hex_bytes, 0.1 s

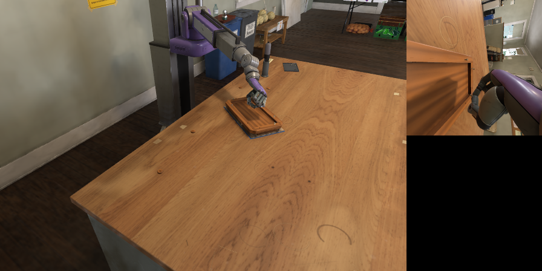R 214 617 1082, -45 74 -50, 74 0 -68, 0, tips 18 43 102, 20 53 102, 7 33 70, -8 29 64, -17 31 57. Base. Camera 698, -1 58 82, 100 2 0

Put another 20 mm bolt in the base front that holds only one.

7658328B18267FD817FFF800800800800800800800800800800800800800800800800800800
